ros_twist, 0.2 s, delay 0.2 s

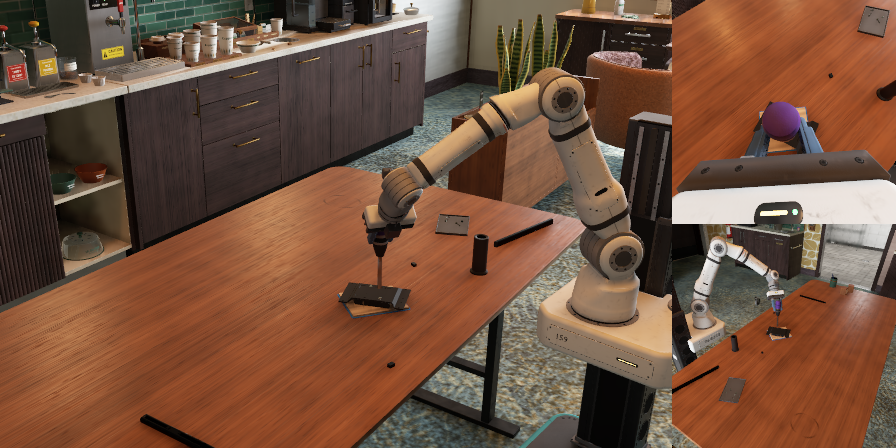R 361 -436 188, -35 -52 -78, -84 54 1, 37. Base. Camera 1685 611 930, -69 -62 -39, -67 74 0

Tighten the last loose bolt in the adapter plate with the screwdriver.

twist: {linear: {x: 0.004, y: 0.001, z: -0.015}, angular: {x: 0.00, y: -0.02, z: -0.02}}
gripper: {position: 0.001}
cmd_vel: {linear: {x: 0.000, y: 0.000}, angular: {z: 0.00}}
